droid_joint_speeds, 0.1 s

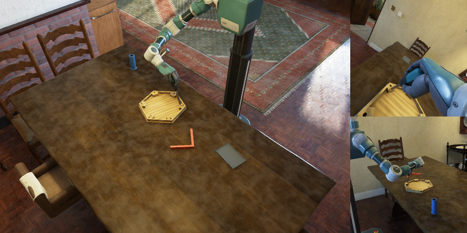R joints 33 39 -40 87 107 -69 -72, 491 -57 935, -4 41 -91, 0 91 41, 25, tips 15 25 124, 23 64 125, 6 67 125, -10 43 56, -22 42 51. Torso joints 791. Base. Camera 1360 918 2011, -46 -52 -72, -73 68 -2

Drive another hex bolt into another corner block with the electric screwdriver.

[0.07, 0.02, -0.08, 0.12, -0.17, 0.09, 0.28, 0.89, 0.000, 0.000, 0.000, 0.000, 0.000, 0.000, 0.000, 0.000, 0.000, 0.000, 0.000, 0.000, 0.000, 0.000, 0.000, 0.000, 0.000, 0.000, 0.00]
